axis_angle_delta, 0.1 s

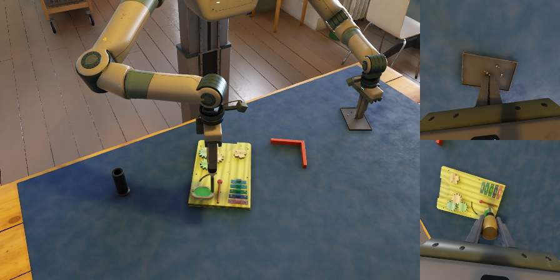R 570 -327 954, 1 1 -100, 90 -43 1, 34. L 499 438 776, 2 9 -100, -98 17 0, 2. Base. Camera 1206 -673 1736, -64 34 -69, 47 88 0

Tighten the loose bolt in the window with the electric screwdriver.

right position: 0.0 0.0 0.1; rotation: -0.88 -0.44 0.16 0.1; gripper: 0.0
left position: 0.0 0.0 0.0; gripper: 0.0
base: 0.0 0.0 0.0
